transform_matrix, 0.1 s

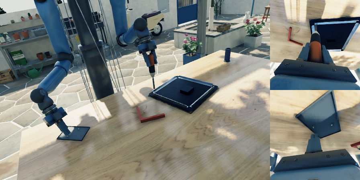R 426 -352 804, 44 22 -87, -44 90 0, 0. L 381 214 979, 30 2 -95, 1 100 2, 39. Base. Camera 1183 -272 1342, -80 35 -49, 47 87 -16
right matrix: -0.783 -0.438 0.441 0.426 -0.380 0.899 0.218 -0.352 -0.492 0.003 -0.870 0.804; gripper: 0.000
left matrix: -0.952 0.006 0.305 0.381 0.012 1.000 0.019 0.214 -0.305 0.021 -0.952 0.979; gripper: 0.039
base: 0.000 0.000 0.000

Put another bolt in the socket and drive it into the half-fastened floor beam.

right matrix: -0.783 -0.438 0.442 0.425 -0.380 0.899 0.218 -0.352 -0.492 0.003 -0.870 0.803; gripper: 0.005
left matrix: -0.952 0.006 0.305 0.381 0.012 1.000 0.018 0.214 -0.305 0.021 -0.952 0.981; gripper: 0.029
